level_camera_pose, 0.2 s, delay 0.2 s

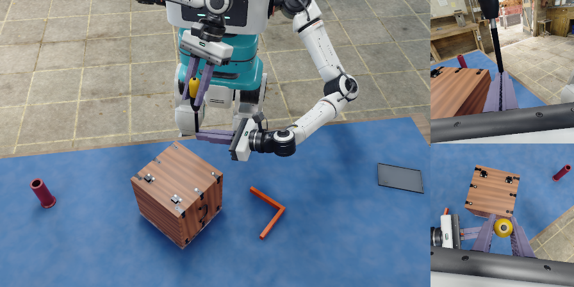R -58 715 738, -27 89 -38, -81 0 59, 30. L -39 876 743, -91 26 33, 34 0 94, 2. Base. Camera 1091, 0 78 63, 100 -1 0
R486679435473589462419500559030 L490719436409526533534500594002 B500500500

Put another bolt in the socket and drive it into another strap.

R486678434485589457405500532000 L490719436409526533534500594000
